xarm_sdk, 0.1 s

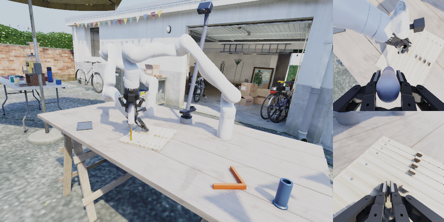R 379 -78 36, -49 52 -70, 67 74 8, 6. L 531 -51 200, -23 -27 -94, -74 67 -1, 36. Camera 1170 656 466, -78 -57 -27, -60 80 6
right.set_servo_cartesian([379.4, -78.2, 35.9, 173.2, -45.3, 142.4])
right.set_gripper_position(64)
left.set_servo_cartesian([530.9, -51.2, 200.0, -179.3, -20.6, -132.4])
left.set_gripper_position(354)

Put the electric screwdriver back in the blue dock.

right.set_servo_cartesian([379.3, -78.3, 29.0, 172.9, -44.9, 142.4])
right.set_gripper_position(82)
left.set_servo_cartesian([531.2, -50.7, 193.9, -179.0, -20.4, -132.3])
left.set_gripper_position(0)
